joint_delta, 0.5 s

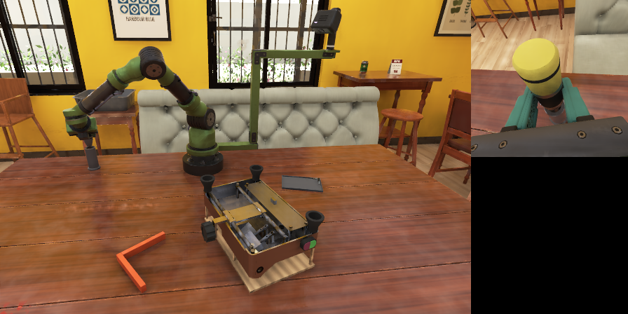R joints 34 41 -49 103 -50 61 -84, -36 -450 152, -80 -22 -56, -26 97 -1, 38. Camera 1075 -6 535, -90 12 -42, 13 99 1

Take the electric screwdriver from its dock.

R439392446470440611380490
